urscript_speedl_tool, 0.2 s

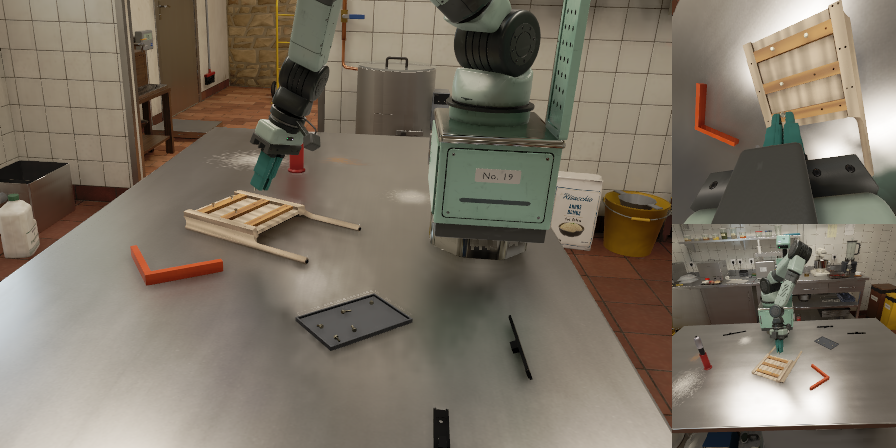R -138 362 1147, -38 93 2, 58 22 79, 6. Camera 469, 1 36 93, 100 -3 0

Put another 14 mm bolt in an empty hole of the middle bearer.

speedl(in_tool([0.111, 0.137, 0.094, -0.48, 0.11, -0.42]), a=5)
rq_move(240)
